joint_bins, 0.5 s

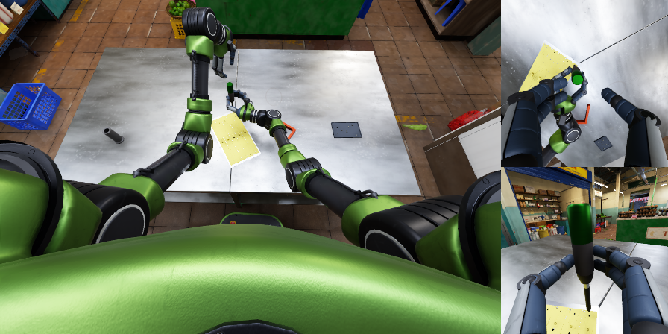R joints -17 28 46 99 -65 -19, 715 130 902, 76 65 3, 65 -76 0, 23, tips 0 -21 144, 12 19 145, -12 19 145. L joints -5 38 92 16 -85 159, 725 138 1051, 16 -1 -99, 86 -49 14, 50, tips 0 34 145, 12 -33 147, -12 -33 147. Torso joints 597. Base. Camera 92 4 1576, 36 2 -93, 6 -100 0

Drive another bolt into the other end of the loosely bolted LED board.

128 128 125 129 127 125 17 128 128 128 128 128 128 128 128 128 128 128 128 128 128 128 100 128 128 128 128 128 128 128 128 128 128 128 128 128
